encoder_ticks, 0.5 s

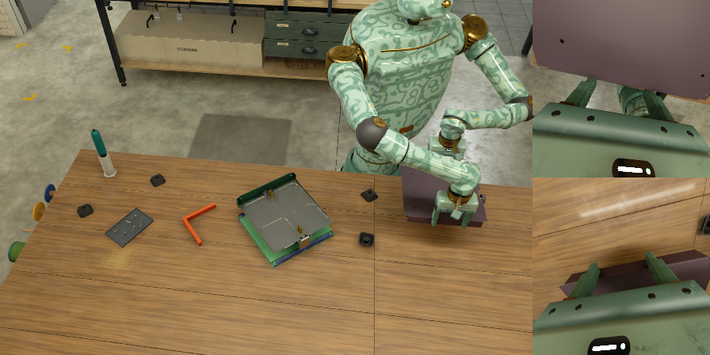R joints 95 15 -109 73 -111 84 62, 547 -83 150, 3 0 -100, -47 -88 -1, 80. L joints 65 19 -82 118 109 -128 111, 327 36 146, -1 2 -100, -47 -88 -2, 80. Torso joints 349. Base. Camera 1238 -915 1385, -64 22 -73, 35 94 -3
3124,2224,812,2881,780,3000,2753,80,2790,2267,1113,3390,3284,591,3316,80,349,0,0,2048

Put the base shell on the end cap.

3122,2225,818,2891,787,3001,2763,80,2790,2266,1121,3390,3273,591,3309,80,349,0,0,2016
